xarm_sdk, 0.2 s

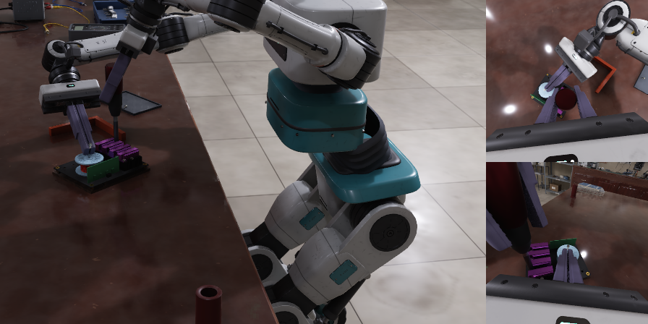R 567 87 60, -22 82 -53, 97 26 1, 1. L 517 29 163, 42 -11 -90, -25 -97 0, 37. Base. Camera 589 1675 758, -20 -88 -42, -98 21 4
right.set_servo_cartesian([566.6, 87.1, 60.3, 179.3, -58.3, 105.8])
right.set_gripper_position(10)
left.set_servo_cartesian([516.6, 29.2, 162.7, 179.9, -25.4, -14.4])
left.set_gripper_position(247)
base.move(0.0, 0.0, 0.0)

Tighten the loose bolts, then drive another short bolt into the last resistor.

right.set_servo_cartesian([566.6, 86.4, 56.4, 179.5, -57.8, 105.6])
right.set_gripper_position(0)
left.set_servo_cartesian([517.6, 29.5, 163.7, 179.8, -25.3, -14.4])
left.set_gripper_position(170)
